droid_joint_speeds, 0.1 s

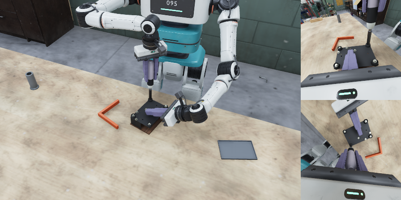R joints 90 18 -85 103 -88 96 46, 394 -26 194, -1 -2 -100, 62 -78 1, 30. L joints 40 13 -32 59 -87 87 -89, 483 -8 67, -24 -86 -45, -96 27 -1, 0. Torso joints 357. Base. Camera 1271 244 918, -70 -22 -68, -29 96 -1

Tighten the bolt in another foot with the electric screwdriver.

[0.00, 0.00, 0.00, 0.00, 0.00, 0.00, 0.00, 1.00, 0.00, 0.00, 0.00, 0.00, 0.00, 0.00, 0.00, 1.00, 0.000, 0.000, 0.000, 0.00]
